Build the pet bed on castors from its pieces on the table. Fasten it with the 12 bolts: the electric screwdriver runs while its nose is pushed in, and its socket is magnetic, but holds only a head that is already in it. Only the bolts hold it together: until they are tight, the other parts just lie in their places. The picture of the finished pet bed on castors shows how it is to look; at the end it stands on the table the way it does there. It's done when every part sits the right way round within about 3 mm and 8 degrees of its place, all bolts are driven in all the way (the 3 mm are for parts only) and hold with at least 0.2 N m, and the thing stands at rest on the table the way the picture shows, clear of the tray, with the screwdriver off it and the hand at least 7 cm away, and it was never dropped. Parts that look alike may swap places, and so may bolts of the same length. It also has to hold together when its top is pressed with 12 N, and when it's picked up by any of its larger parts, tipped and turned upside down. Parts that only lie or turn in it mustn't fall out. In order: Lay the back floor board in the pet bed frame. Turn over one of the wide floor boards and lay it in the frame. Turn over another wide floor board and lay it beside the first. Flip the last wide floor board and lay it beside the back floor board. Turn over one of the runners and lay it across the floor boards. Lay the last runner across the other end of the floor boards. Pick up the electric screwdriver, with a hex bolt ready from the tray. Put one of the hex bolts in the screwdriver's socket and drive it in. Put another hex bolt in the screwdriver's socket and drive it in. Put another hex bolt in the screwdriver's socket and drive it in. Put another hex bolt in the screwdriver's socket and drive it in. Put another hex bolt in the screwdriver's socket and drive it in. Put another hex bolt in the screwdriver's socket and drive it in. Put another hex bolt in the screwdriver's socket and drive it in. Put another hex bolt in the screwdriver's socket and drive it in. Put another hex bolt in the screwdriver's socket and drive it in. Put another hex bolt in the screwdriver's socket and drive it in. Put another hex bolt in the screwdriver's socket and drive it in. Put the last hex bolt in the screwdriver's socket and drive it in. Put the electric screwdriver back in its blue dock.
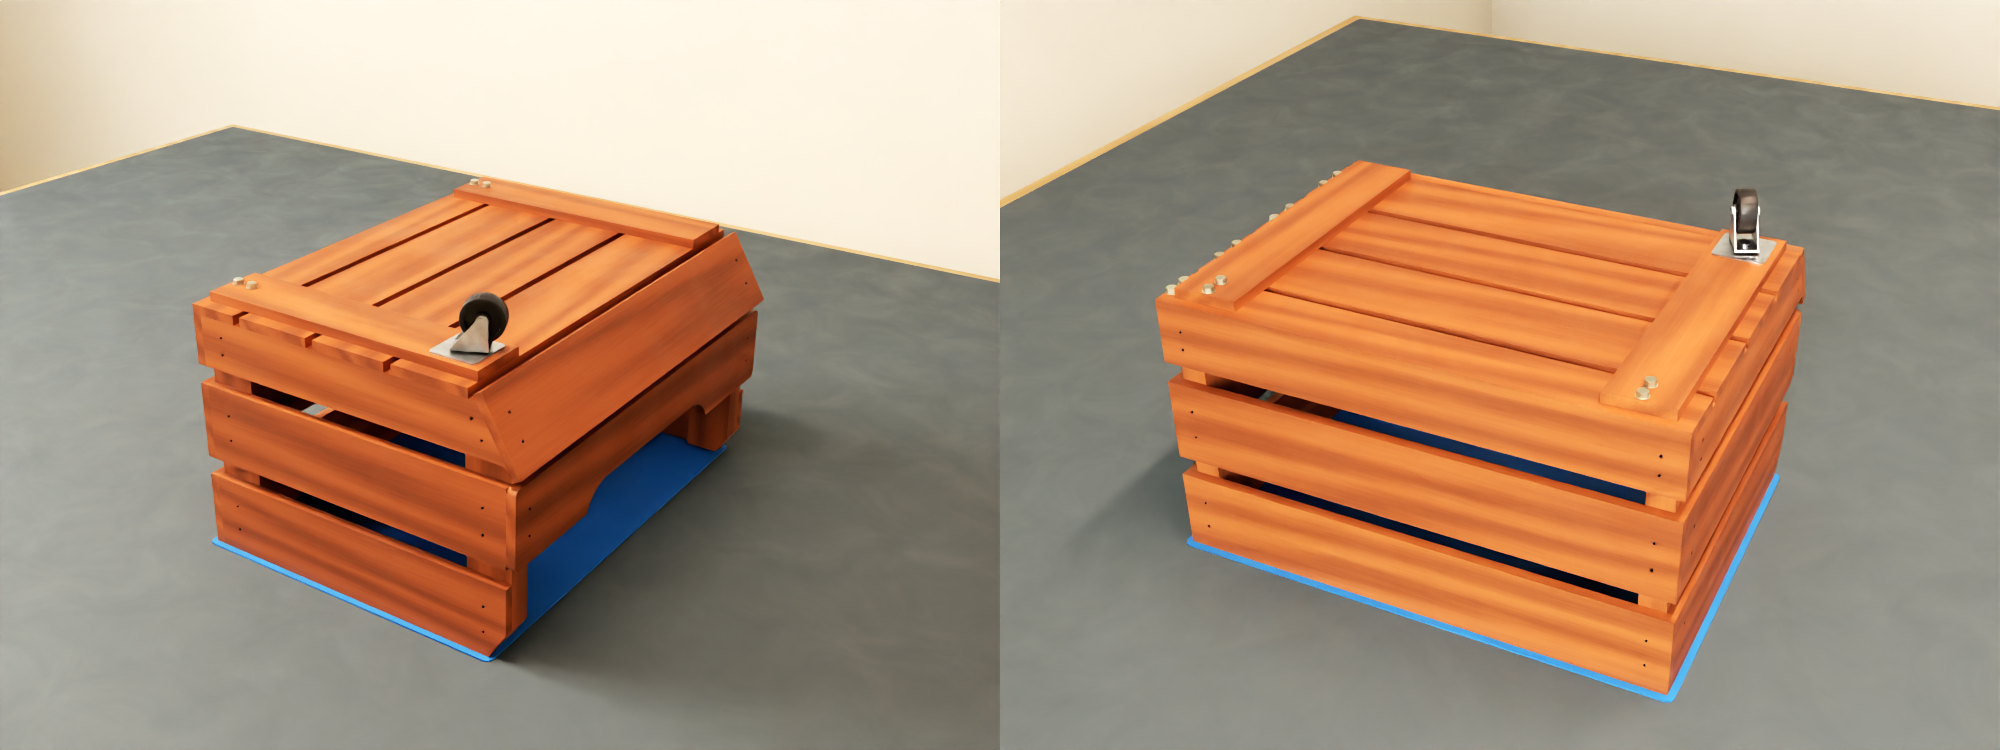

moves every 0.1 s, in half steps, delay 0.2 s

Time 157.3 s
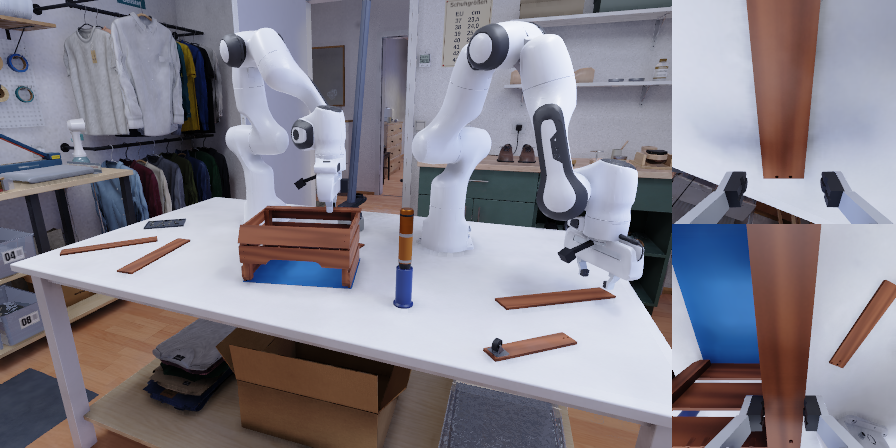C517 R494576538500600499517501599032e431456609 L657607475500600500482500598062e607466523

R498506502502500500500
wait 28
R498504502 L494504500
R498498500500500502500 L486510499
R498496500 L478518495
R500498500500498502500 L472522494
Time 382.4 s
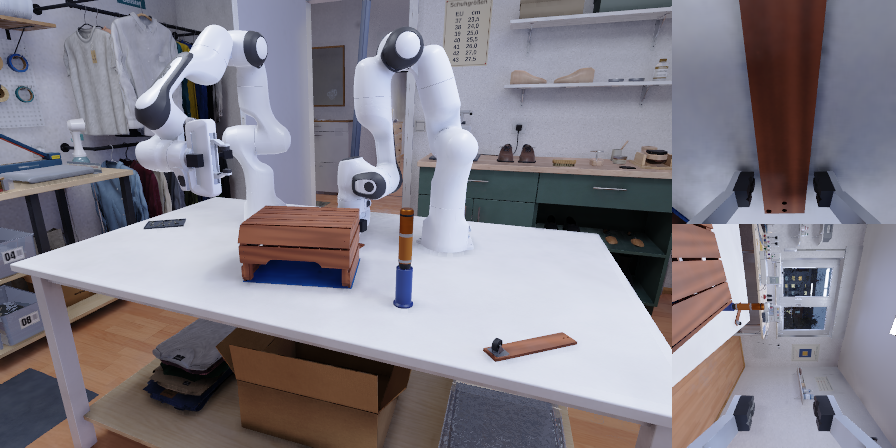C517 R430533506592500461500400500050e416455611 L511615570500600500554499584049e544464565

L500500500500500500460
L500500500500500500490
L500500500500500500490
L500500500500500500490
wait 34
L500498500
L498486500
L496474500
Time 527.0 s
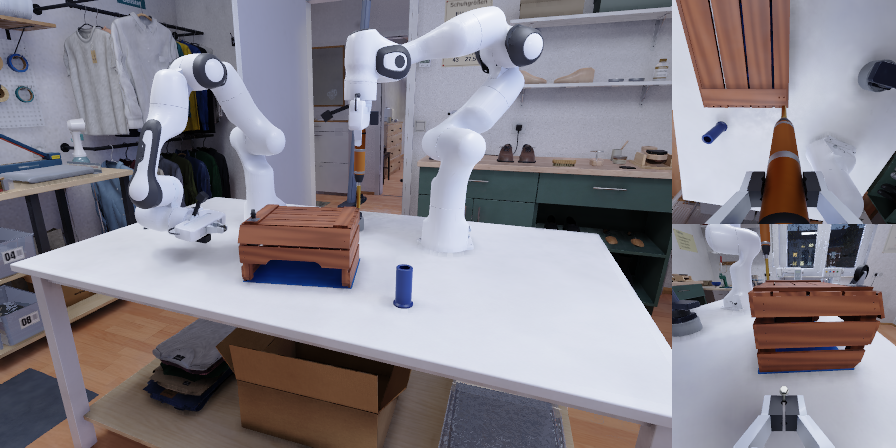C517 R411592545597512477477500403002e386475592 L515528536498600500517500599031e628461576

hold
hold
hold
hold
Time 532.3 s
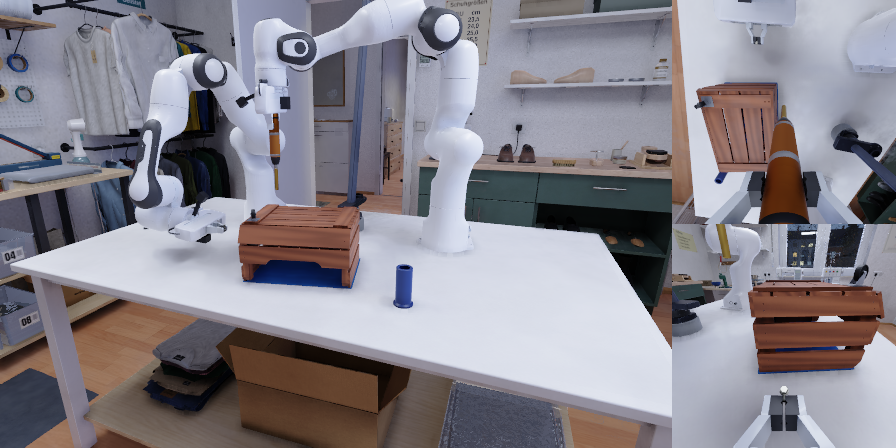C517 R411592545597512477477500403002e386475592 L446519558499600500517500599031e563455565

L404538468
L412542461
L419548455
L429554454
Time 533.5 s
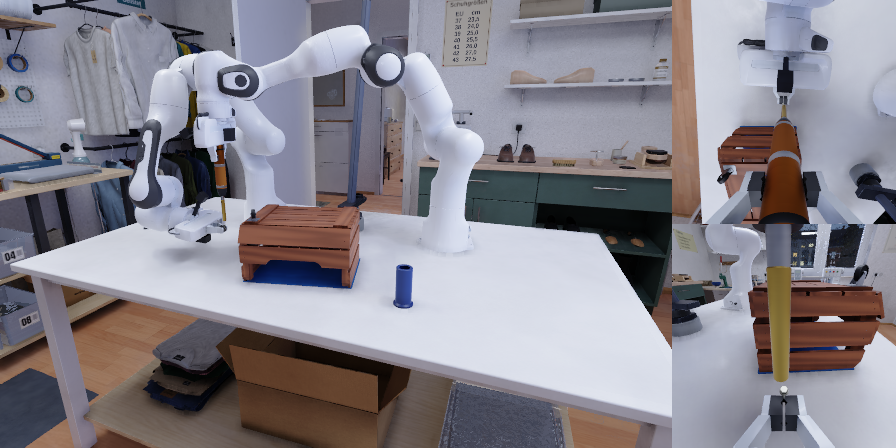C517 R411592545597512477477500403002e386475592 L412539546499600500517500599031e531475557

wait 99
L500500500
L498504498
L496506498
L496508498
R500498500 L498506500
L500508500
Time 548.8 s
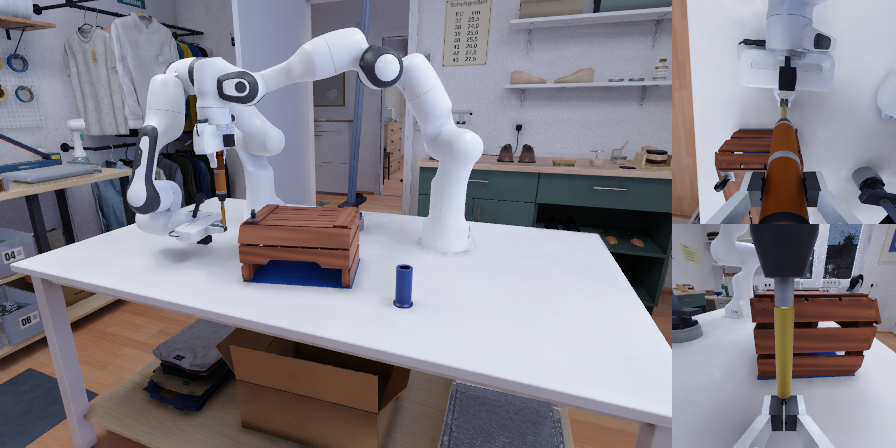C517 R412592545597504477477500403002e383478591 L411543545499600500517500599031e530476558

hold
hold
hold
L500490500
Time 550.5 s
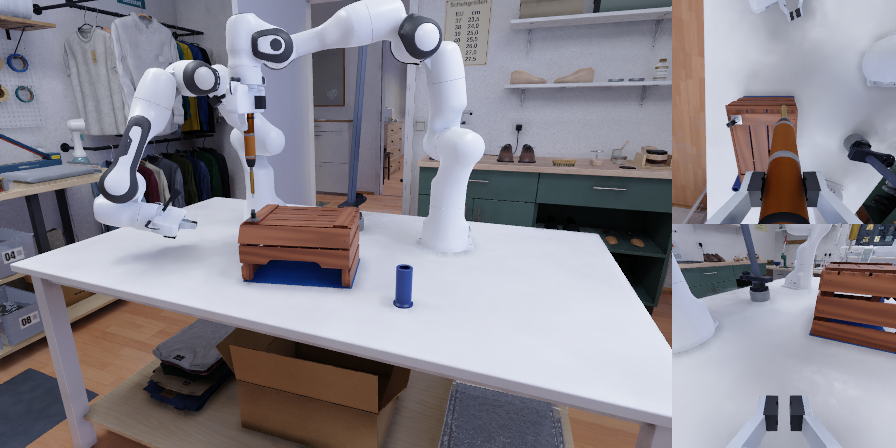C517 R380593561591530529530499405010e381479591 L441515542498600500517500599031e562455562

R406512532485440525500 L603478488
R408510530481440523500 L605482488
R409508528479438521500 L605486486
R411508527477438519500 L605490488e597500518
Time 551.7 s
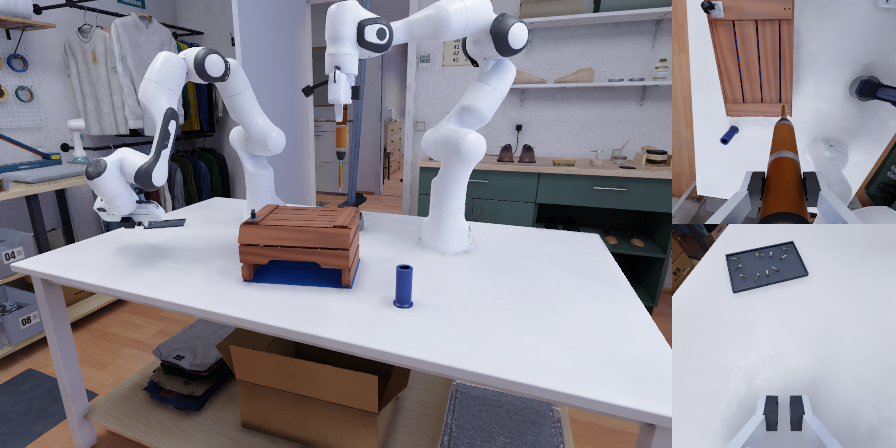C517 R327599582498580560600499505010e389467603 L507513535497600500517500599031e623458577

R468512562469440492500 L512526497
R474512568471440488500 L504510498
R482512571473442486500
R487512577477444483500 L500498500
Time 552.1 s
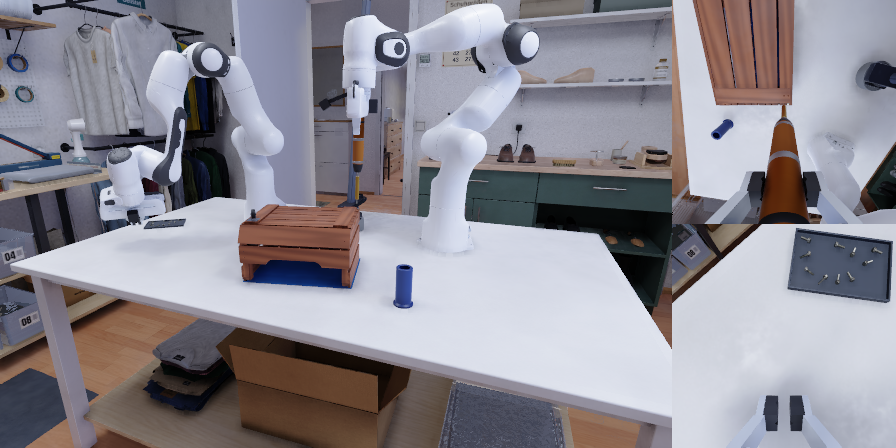C517 R319601594481591537588499547010e387463614 L514521534498600500517500599031e626460579

R493512577479448481500
R496514570483452481500e473502576
R500514566485456483500
R500512566487458483500
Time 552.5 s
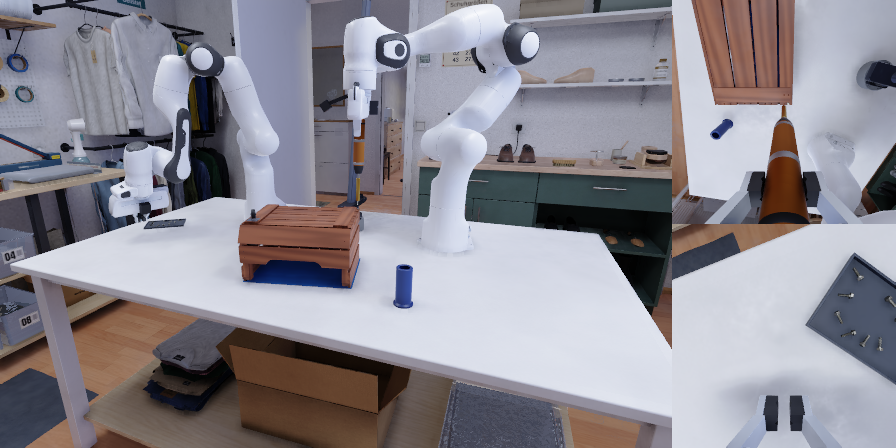C517 R316603610483597515562499578010e382462627 L514521534498600500517500599031e626460579

R502514570489458481500
R504518566491460481500
R503518550493470484500
R504516532497482490500
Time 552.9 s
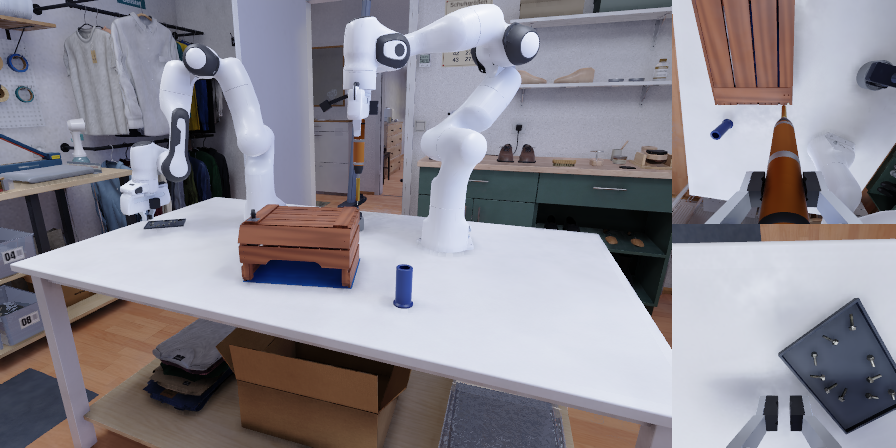C517 R316606624494600503534500594010e379464642 L514521534498600500517500599031e626460579

R501508516500492496500
hold
R500500500
hold
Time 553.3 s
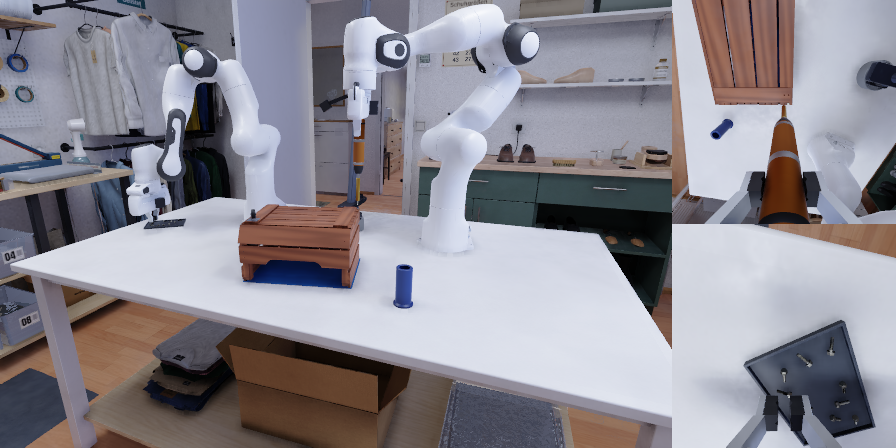C517 R317609630500600500521500598010e377465647 L514521534498600500517500599031e626460579

hold
hold
R500500500
hold
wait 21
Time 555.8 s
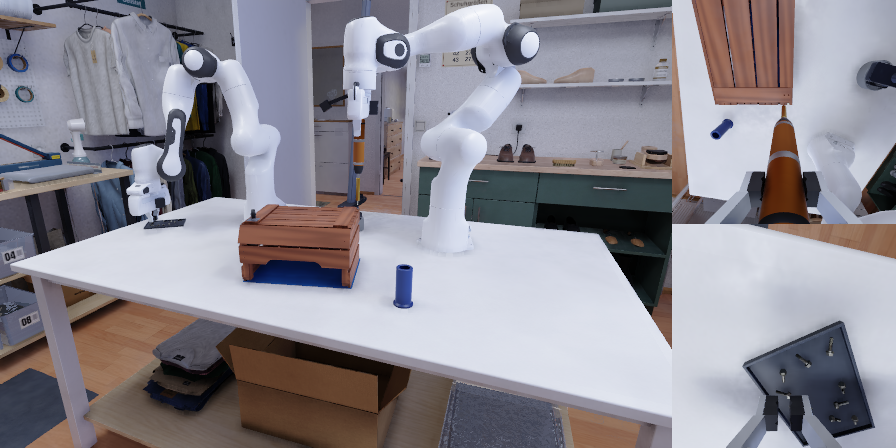C517 R317609630500600500522500598010e377465646 L514521534498600500517500599031e626460579

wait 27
R500504500500498500500
R500514500500494500500 L498504500
R500520500500492500500 L498508502
R500520500 L500510502
R500516500500498500500 L500508502
R500510500 L500508500
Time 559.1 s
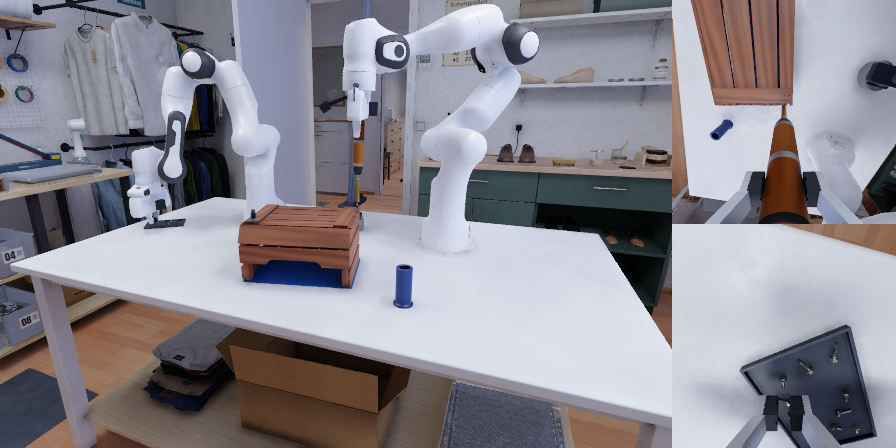C517 R317612630500600500518500598010e374467647 L514523534498600500517500599031e626460579

R498504500 L500506500
L500504500
R500502500 L500504500
R500504500 L500504500
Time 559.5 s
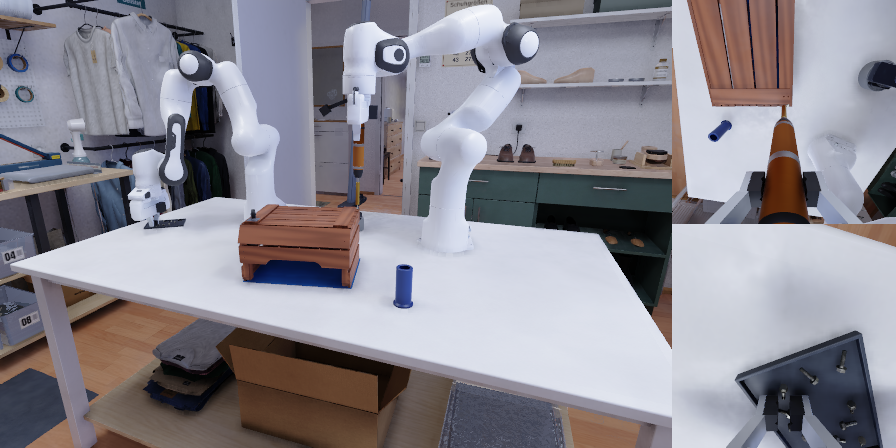C517 R317614630500600500517500598010e373468647 L514525534498600500517500599031e626460579

L500502500
L500502500
R500498500500500500497
hold
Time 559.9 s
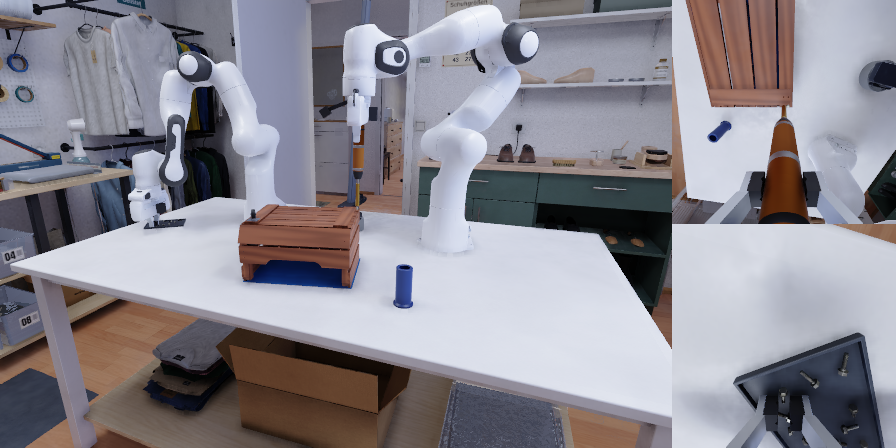C517 R317614630500600500517500598010e372469647 L514525534498600500517500599031e626460579

R500500500
R500502500500500500497
hold
hold
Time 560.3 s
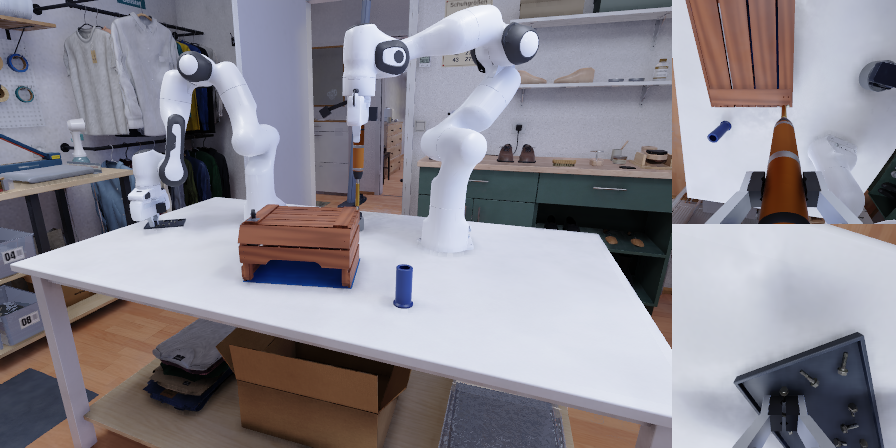C517 R317614630500600500517500598003e372469647 L514525534498600500517500599031e626460579

R500500500500500500505
hold
hold
hold
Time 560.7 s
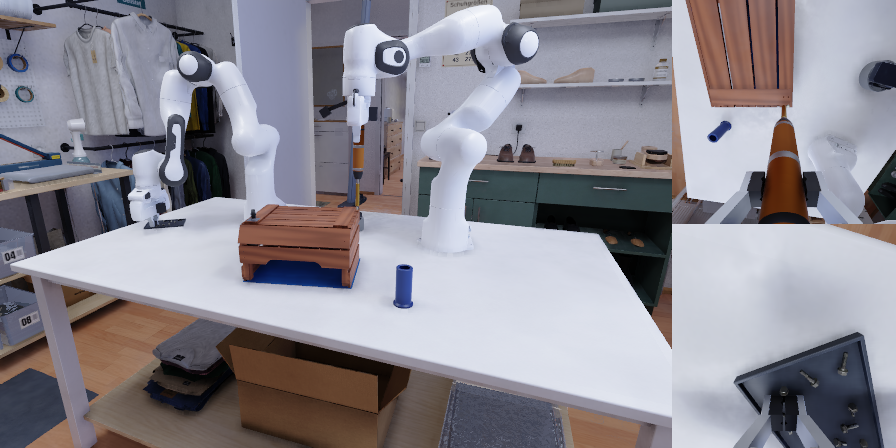C517 R317614630500600500517500598002e372469647 L514525534498600500517500599031e626460579

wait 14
R500494500 L502498500
R500486498 L502492500
R497478484500508504500 L500490498e504500494
R496476464502518508500
R492474434505532514500 L498498500
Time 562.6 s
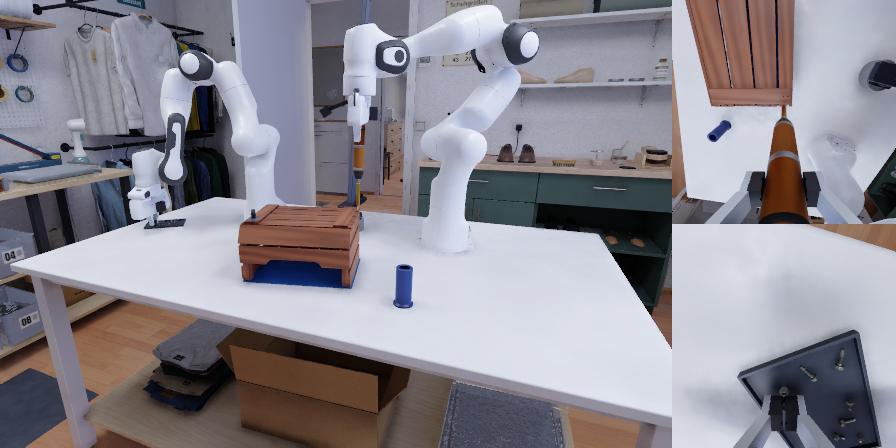C517 R317612629499600500520500598002e374467646 L514524534498600500517500599031e626460578

R489478415507544520500 L500502500
R488482405511548521500 L500504500
R488484409513546519500 L500502500
R492484406513548519500 L500502500
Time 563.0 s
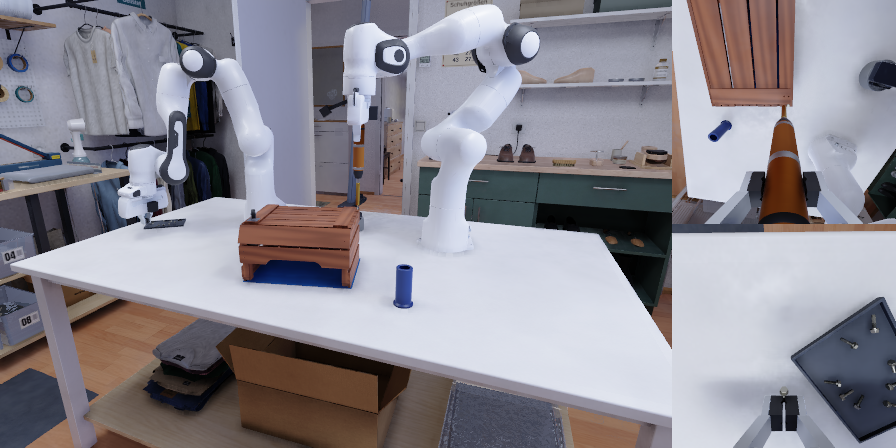C517 R315607613488599507548500588002e377465630 L514525534498600500517500599031e626460578

R496486402515552519500 L500502500
R502488400521554519500
R506488405523556517500
R513488411523556515500
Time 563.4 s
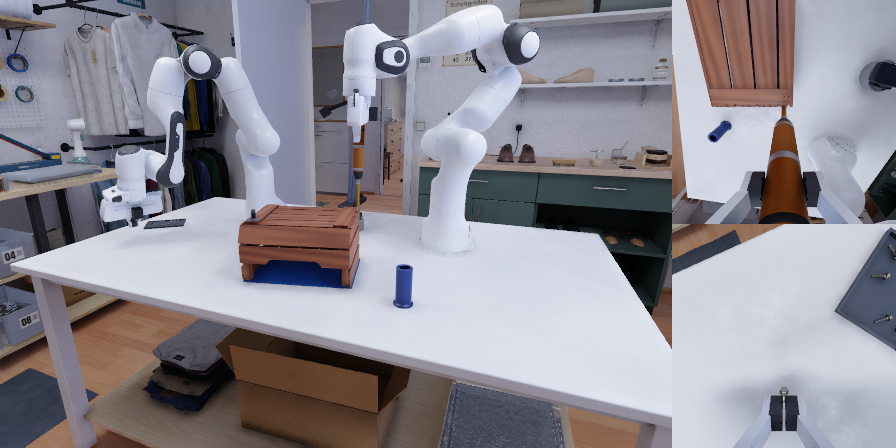C517 R313604593480595525578500562002e383465612 L514525534498600500517500599031e626460578

R519488417525556511500
R527490422527556508500 L500502500
R538490430526556506500
R546490437528556502500
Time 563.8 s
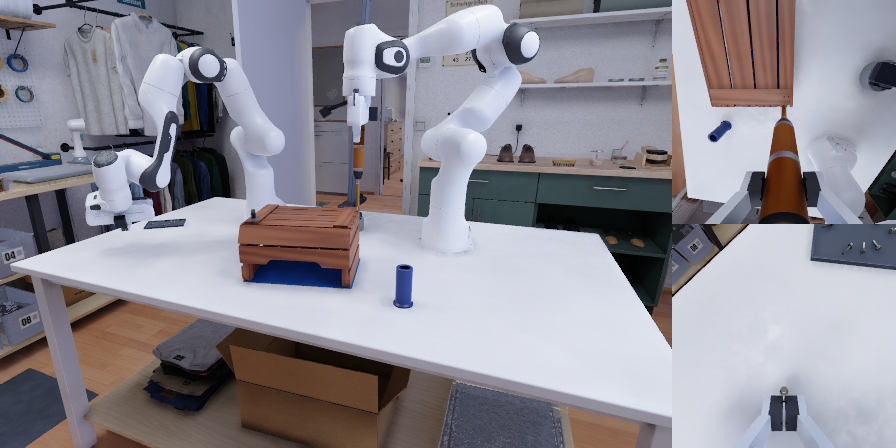C517 R317602575488587548597500524002e386470600 L514525534498600500517500599031e626460578

R553490443528556498500
R561492448528556494500
R565492454528558492500
R574492459525558488500
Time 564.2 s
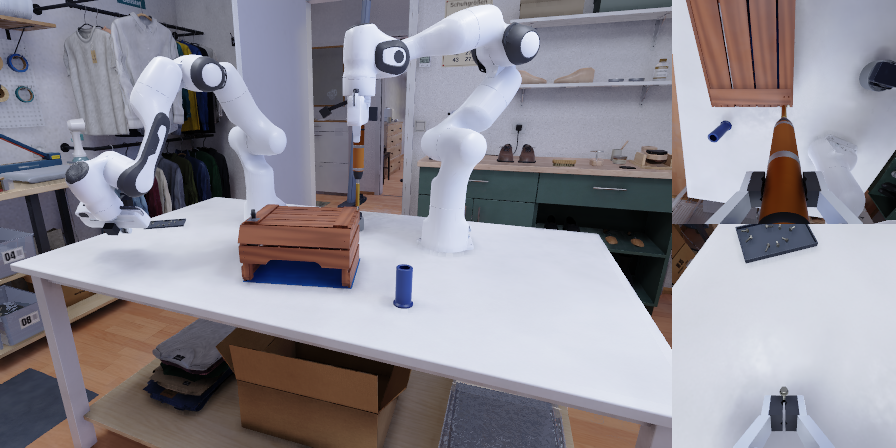C517 R327599563511576564598501482002e386477589 L514525534498600500517500599031e626460578

R580492463525558486500
R586492469523558483500
R591494472521558481500
R595492476519558479500
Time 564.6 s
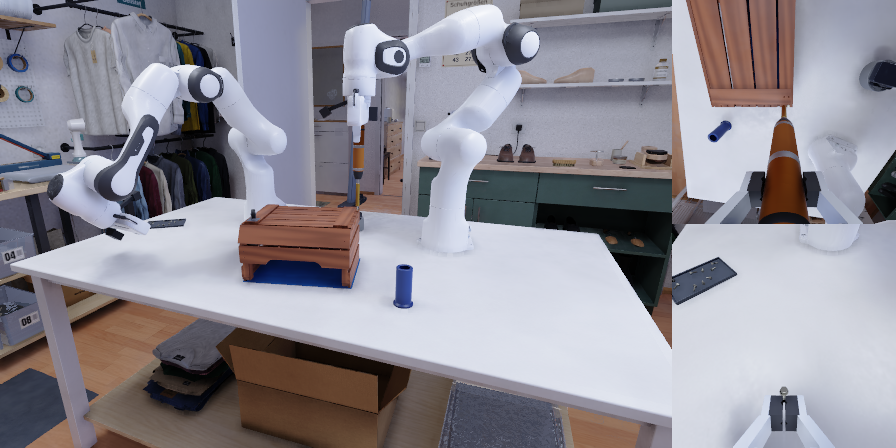C517 R344597555544562565582501443002e384485583 L514525534498600500517500599031e626460578

R601492478517560477500
R603490482515560475500
R603492484510560473500
R605492484508558473500
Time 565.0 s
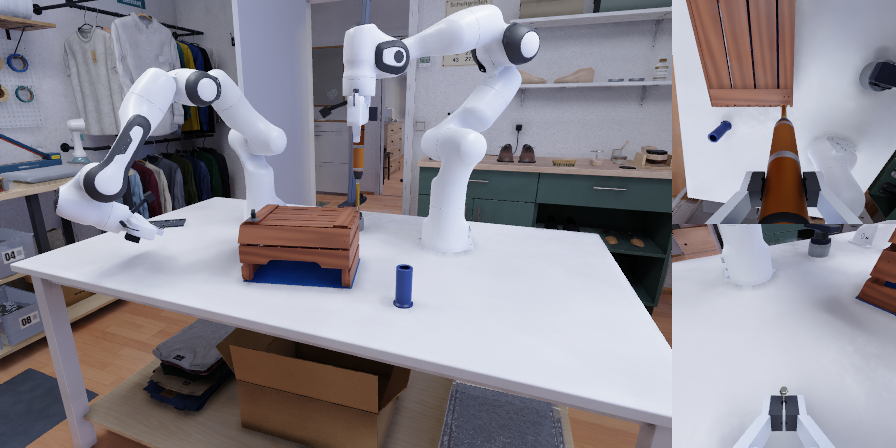C517 R365595551576545547552502414002e383486584 L514525534498600500517500599031e626460578

R607492488506556474500
R607492488503554476500
R606492490501554476500
R602490490499552478500
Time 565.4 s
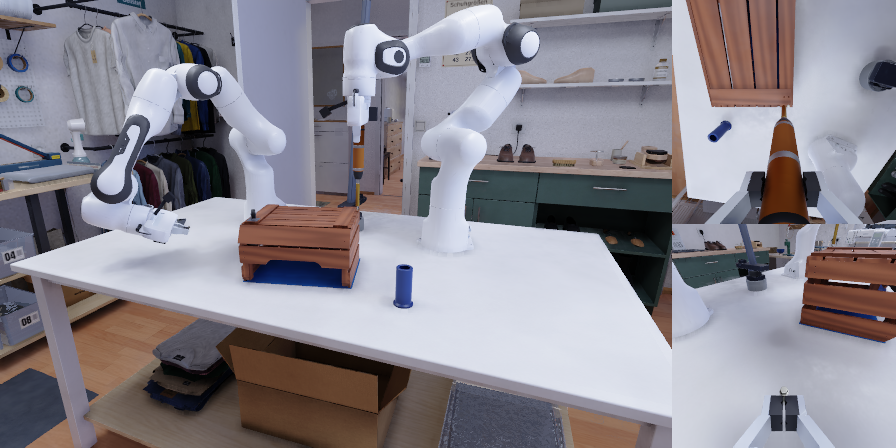C517 R388594548595528514515501401002e384481588 L514525534498600500517500599031e626460578

R598490490497548480500
R580492491497536486500
R554498495497522490500
R528500496498510496500
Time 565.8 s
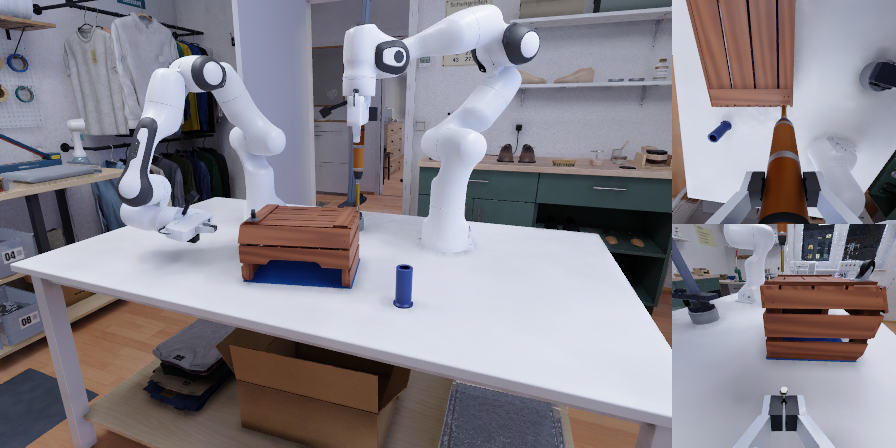C517 R408592545597514482482500402002e387475591 L514525534498600500517500599031e626460578

hold
R502498500500502500500
hold
R500500500
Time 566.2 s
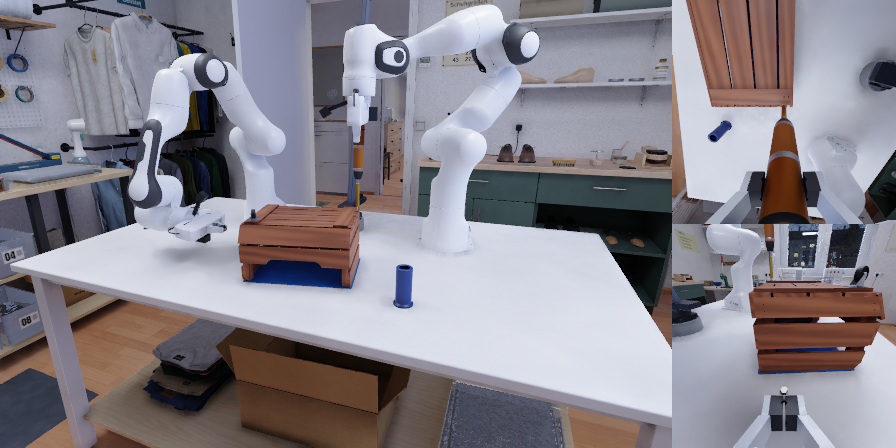C517 R411592545597512478478500403002e387475592 L514525534498600500517500599031e626460578

hold
hold
L496500502
hold
L496500500
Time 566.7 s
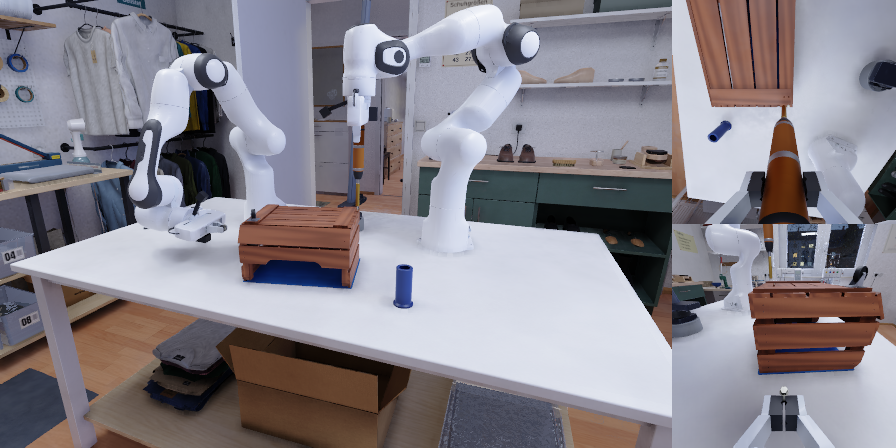C517 R411592545597512478477500403002e387475592 L514525534498600500517500599031e626460578

L498500496
L500500494
L504500496
L506500498
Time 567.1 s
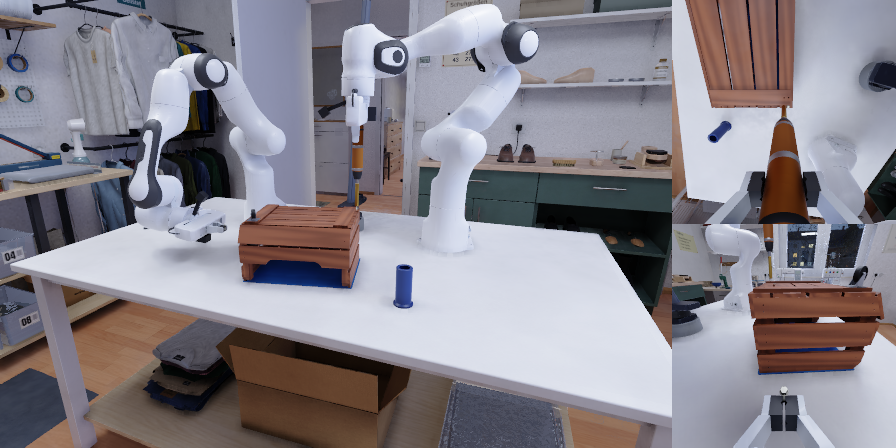C517 R411592545597512478477500403002e387475592 L513525534498600501517500599031e625460577

L506500500
L506500502
L504500506
L502500506
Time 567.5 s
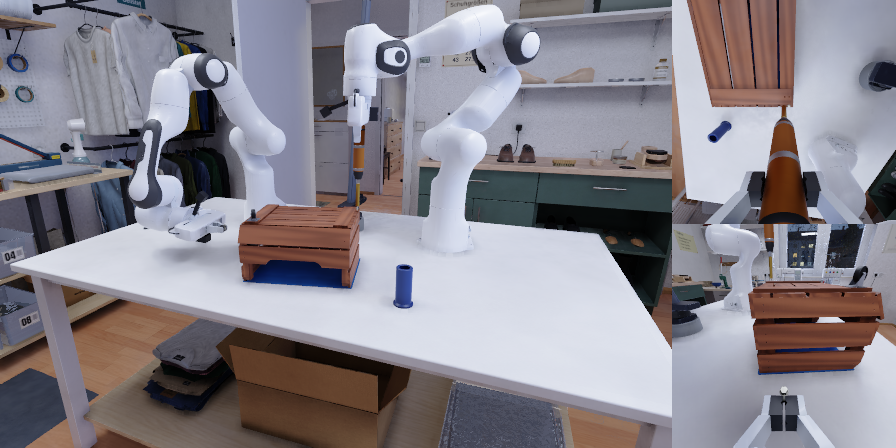C517 R411592545597512478477500403002e387475592 L514525533498600500517500599031e626460578

L498500506
L496500506
L494500504
L492500500
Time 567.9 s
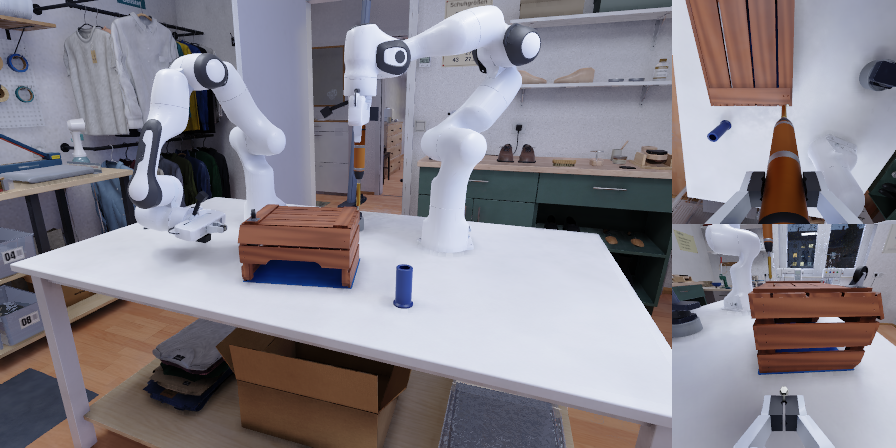C517 R411592545597512478477500403002e387475592 L514525535498600500517501599031e627461578

L492500496
L494500494
L498500492
L500500492
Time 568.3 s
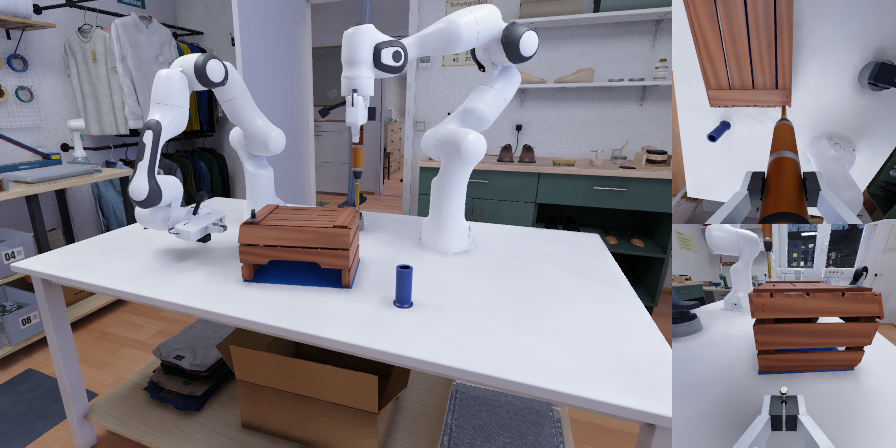C517 R411592545597512478477500403002e387475592 L513525534499600501517500599031e625459577

L504500494
L506500496
L508500498
L508500502
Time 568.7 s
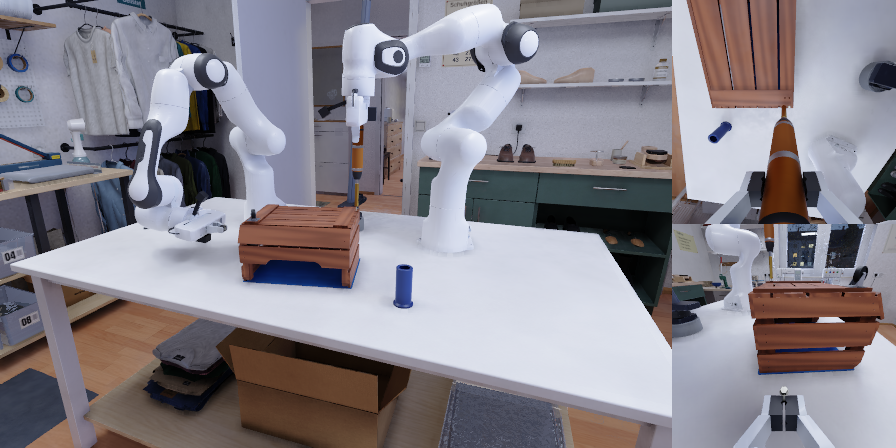C517 R411592545597512478477500403002e387475592 L513525533497600501517500599031e625460578

L506500506
L504500508
L503500510
L499500510
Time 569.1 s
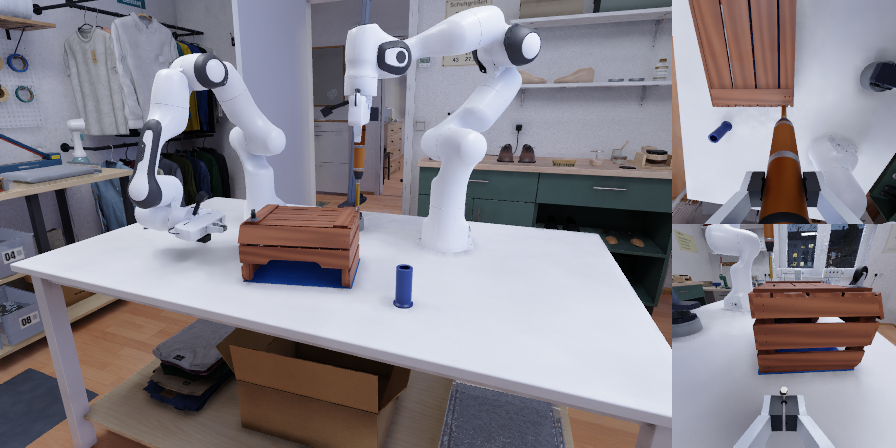C517 R411592545597512478477500403002e387475592 L514525534497600499517501599031e627461579

L494500504
L494500496
L496500492
hold
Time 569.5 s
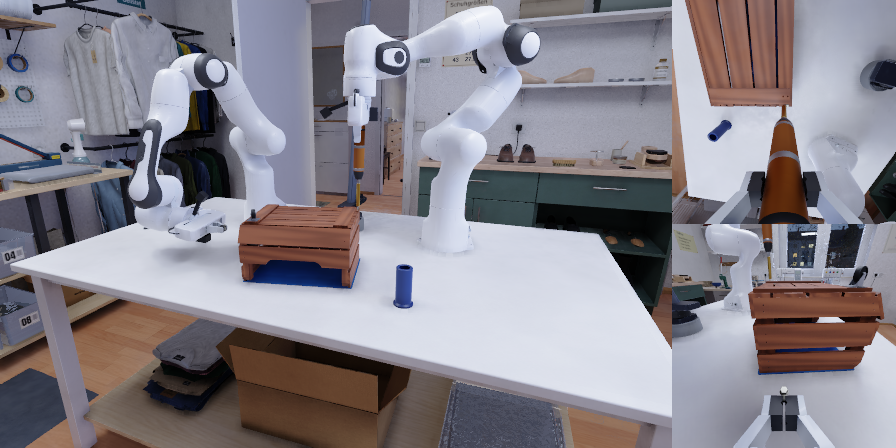C517 R411592545597512478477500403002e387475592 L514526535498600499517501599031e626460578

hold
hold
hold
hold
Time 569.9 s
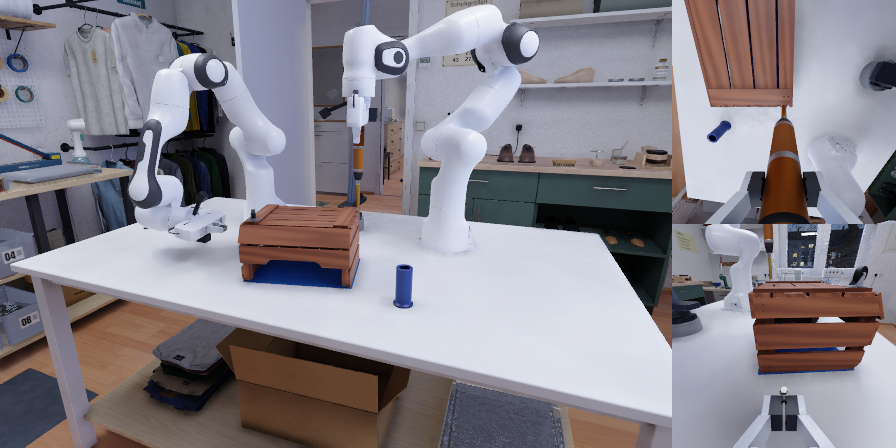C517 R411592545597512478477500403002e387475592 L514526534498600500517500599031e626460578

L500500500
L500504500
L500506500
L500508500
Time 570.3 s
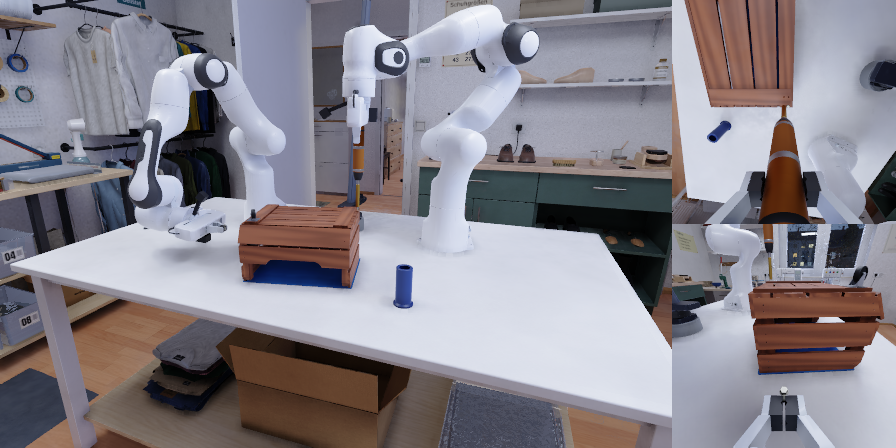C517 R411592545597512478477500403002e387475592 L514526534498600500517500599031e626460578

L500510500
L500510500
L500510500
hold
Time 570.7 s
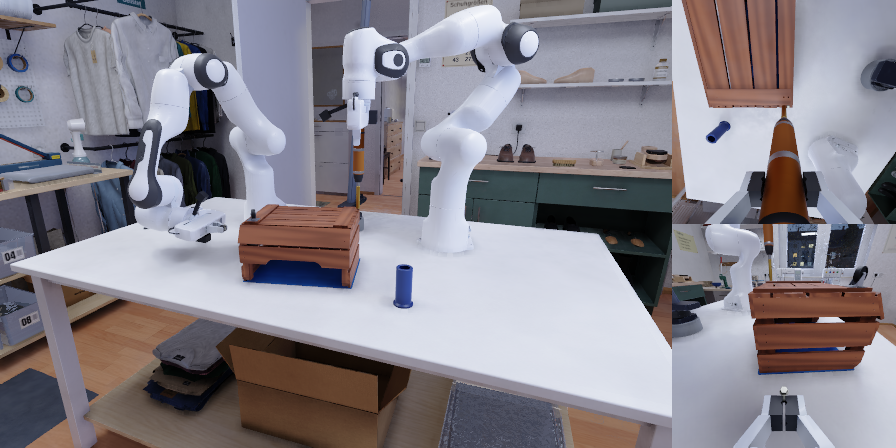C517 R411592545597512478477500403002e387475592 L514528534498600500517500599031e625460578

hold
hold
hold
hold
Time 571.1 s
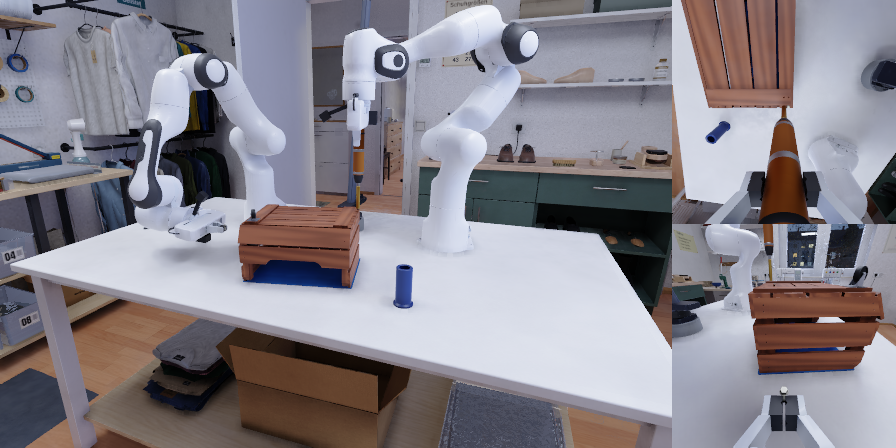C517 R411592545597512478477500403002e387475592 L514528534499600500517500599031e625460578

hold
hold
L498508500
hold
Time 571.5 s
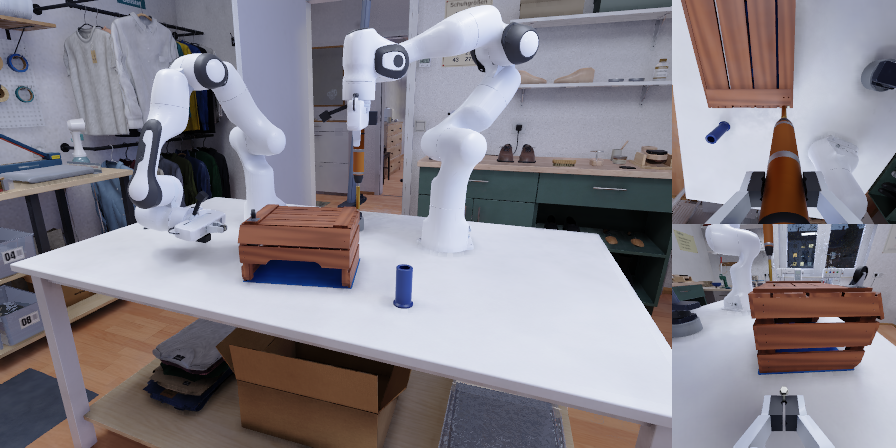C517 R411592545597512478477500403002e387475592 L514528534498600500517500599031e625460578

hold
hold
hold
hold
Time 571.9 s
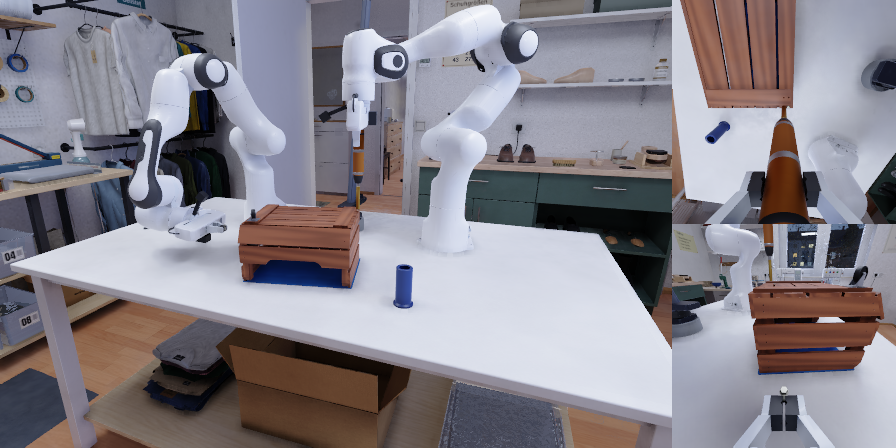C517 R411592545597512478477500403002e387475592 L514528534499600500517500599031e625460578

L500506500
hold
hold
L500506500
